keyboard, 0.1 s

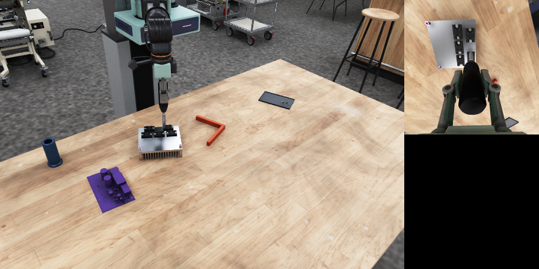R -111 541 916, 1 100 1, -17 -1 99, 33. Base. Camera 723, 3 61 79, 100 -4 0

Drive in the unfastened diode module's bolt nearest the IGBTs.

> f1 x19
